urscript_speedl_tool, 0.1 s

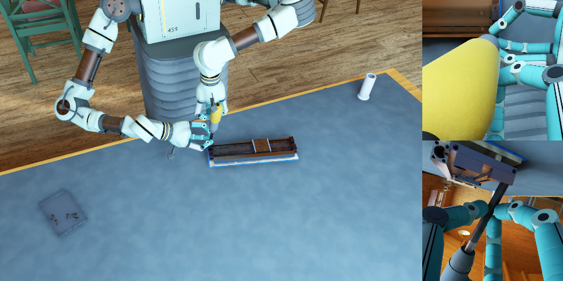R -9 919 864, 86 45 24, -18 -17 97, 7, tips 0 -14 145, 8 6 144, -8 7 144. L -2 824 871, 1 100 0, -81 1 -59, 0, tips 0 8 131, 1 -5 130, -7 1 130. Base. Camera 986, 0 73 68, 100 0 0

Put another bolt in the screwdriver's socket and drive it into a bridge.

speedl(in_tool([0.000, 0.000, 0.000, 0.00, 0.00, 0.00]), a=5) # right
rq_move(255) # right
set_thumb([0.000, 0.000, 0.000]) # right
set_index([0.000, 0.000, 0.000]) # right
set_middle([0.000, 0.000, 0.000]) # right
speedl(in_tool([-0.003, -0.020, -0.032, 0.00, 0.00, 0.00]), a=5) # left
rq_move(255) # left
set_thumb([0.000, 0.095, 0.050]) # left
set_index([0.119, -0.070, 0.075]) # left
set_middle([-0.120, -0.065, 0.075]) # left
set_base([0.000, 0.000, 0.00])
